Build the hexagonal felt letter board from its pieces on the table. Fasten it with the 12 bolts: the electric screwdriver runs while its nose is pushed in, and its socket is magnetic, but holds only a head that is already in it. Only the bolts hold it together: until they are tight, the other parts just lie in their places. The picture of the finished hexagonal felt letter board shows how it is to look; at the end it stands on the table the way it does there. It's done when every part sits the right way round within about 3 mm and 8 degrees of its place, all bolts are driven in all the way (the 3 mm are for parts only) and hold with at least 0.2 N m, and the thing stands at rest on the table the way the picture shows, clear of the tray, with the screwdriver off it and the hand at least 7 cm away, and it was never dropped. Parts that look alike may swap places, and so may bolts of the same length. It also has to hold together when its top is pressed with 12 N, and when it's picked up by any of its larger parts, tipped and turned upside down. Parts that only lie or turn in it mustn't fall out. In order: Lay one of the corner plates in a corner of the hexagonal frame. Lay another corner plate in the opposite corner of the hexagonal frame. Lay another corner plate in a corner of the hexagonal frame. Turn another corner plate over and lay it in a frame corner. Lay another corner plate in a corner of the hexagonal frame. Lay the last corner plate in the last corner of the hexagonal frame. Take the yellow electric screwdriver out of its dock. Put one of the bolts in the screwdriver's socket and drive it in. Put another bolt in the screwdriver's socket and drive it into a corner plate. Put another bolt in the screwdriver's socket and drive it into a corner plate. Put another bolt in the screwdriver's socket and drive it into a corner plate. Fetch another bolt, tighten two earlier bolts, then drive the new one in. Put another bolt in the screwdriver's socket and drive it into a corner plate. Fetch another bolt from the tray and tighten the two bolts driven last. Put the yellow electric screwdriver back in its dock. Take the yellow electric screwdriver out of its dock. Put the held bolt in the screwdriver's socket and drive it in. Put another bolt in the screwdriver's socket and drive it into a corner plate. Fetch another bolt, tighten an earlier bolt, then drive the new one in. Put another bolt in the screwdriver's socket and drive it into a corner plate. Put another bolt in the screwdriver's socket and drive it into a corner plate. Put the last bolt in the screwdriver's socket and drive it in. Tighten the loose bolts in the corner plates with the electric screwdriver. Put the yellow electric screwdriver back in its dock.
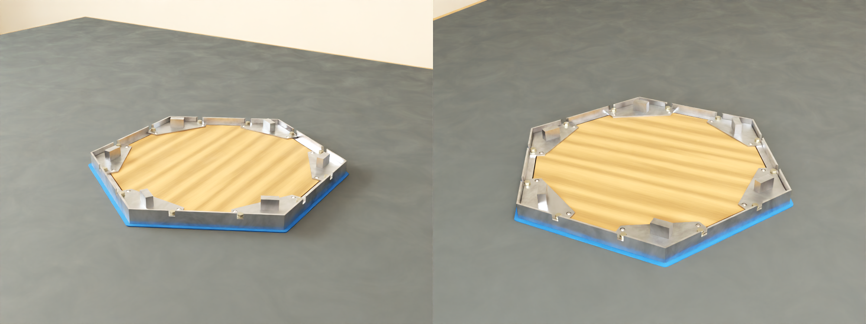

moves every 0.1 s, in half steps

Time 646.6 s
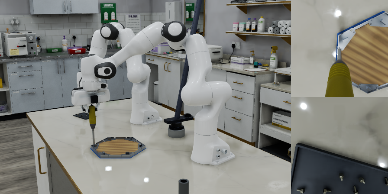C513 R387666854500600500590500457010e445523828 L427620687500600499585500553034e538526691

hold
hold
hold
hold
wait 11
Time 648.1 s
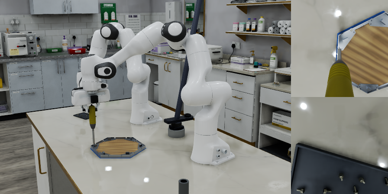C513 R387666854500600500590500457010e445523828 L427620687500600499585500553034e538526691

hold
hold
hold
hold
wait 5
